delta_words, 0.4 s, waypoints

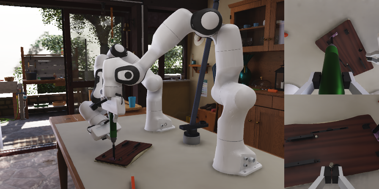R -161 420 1285, 68 57 -47, -57 1 -82, 2. L -140 269 1117, -1 100 -2, -50 1 86, 33. Camera 487, 0 14 99, 100 1 0

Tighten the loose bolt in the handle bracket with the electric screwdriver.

R right 19 down 33 near 24 tipnear 2 close 2 L up 1 close 33
